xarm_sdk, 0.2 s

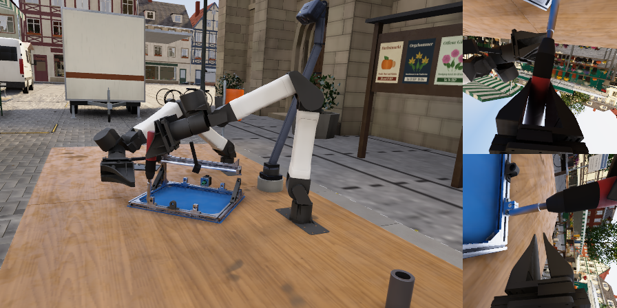R 527 66 83, 7 95 -31, 3 31 95, 13. L 476 94 176, 83 -42 -36, 45 90 -1, 31. Camera 655 1112 408, -39 -90 -21, -92 39 5
right.set_servo_cartesian([526.9, 66.1, 83.0, 108.1, -0.3, 175.6])
right.set_gripper_position(152)
left.set_servo_cartesian([475.5, 93.9, 175.6, -178.9, 68.8, 154.5])
left.set_gripper_position(351)

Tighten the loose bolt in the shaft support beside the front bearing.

right.set_servo_cartesian([527.2, 66.1, 83.0, 108.1, -0.3, 175.4])
left.set_servo_cartesian([475.4, 93.9, 174.8, -178.9, 68.8, 154.6])
left.set_gripper_position(238)
